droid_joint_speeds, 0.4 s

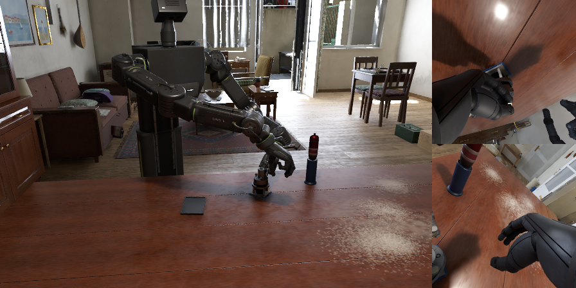R joints 73 -5 -85 36 82 -43 -12, 649 96 121, 0 0 -100, 65 76 0, 30, tips 12 18 105, 20 60 106, 5 61 106, -8 34 55, -18 33 50. L joints 15 33 -24 85 93 -50 123, 552 137 93, 56 -81 17, 8 26 96, 2, tips 12 -31 105, 20 -46 105, 5 -46 105, -8 -35 52, -18 -33 48. Torso joints 745. Base. Camera 1358 -646 582, -78 53 -33, 56 82 -1

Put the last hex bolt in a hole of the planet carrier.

[0.00, 0.01, 0.00, 0.01, -0.01, 0.00, 0.01, 0.63, 0.000, 0.000, 0.000, 0.000, 0.000, 0.000, 0.000, 0.000, 0.000, 0.000, 0.000, 0.000, 0.000, 0.000, 0.000, 0.06, 0.08, -0.13, 0.17, -0.33, 0.05, 0.30, 1.00, 0.000, 0.000, 0.000, 0.000, 0.000, 0.000, 0.000, 0.000, 0.000, 0.000, 0.000, 0.000, 0.000, 0.000, 0.000, 0.000, 0.000, 0.000, 0.000]
